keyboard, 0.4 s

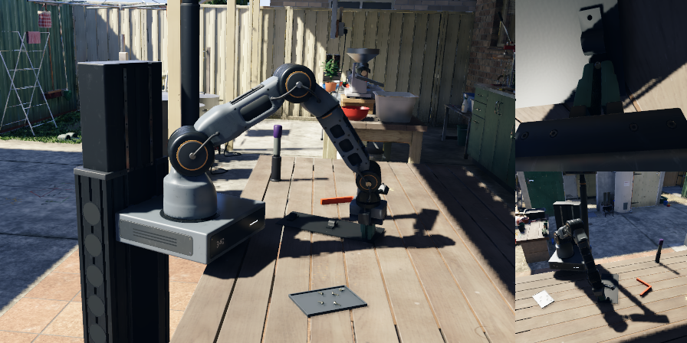R 341 546 1452, 13 96 24, 89 -1 -45, 6. Base. Camera 571, 1 25 97, 100 -3 0

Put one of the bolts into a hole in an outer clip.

> r1 z10
